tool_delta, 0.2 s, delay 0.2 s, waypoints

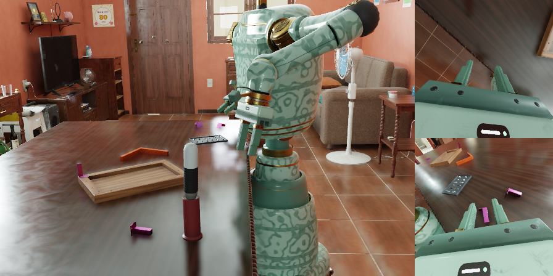R 66 405 2044, -66 38 -65, -70 0 71, 36. L 96 321 1094, -23 97 -11, -44 0 90, 50. Base. Camera 483, -1 26 97, 100 3 0

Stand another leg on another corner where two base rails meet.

R460495513500500500494 L500500500 B500500500
